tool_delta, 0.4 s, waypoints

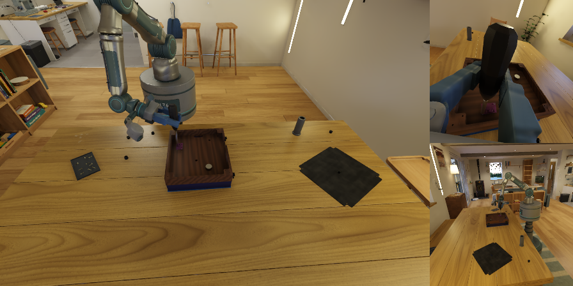R -155 507 692, 94 29 -18, -19 2 -98, 31. Base. Camera 1467, 1 67 75, 100 -2 0

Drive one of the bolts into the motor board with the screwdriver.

R502499500500500500469
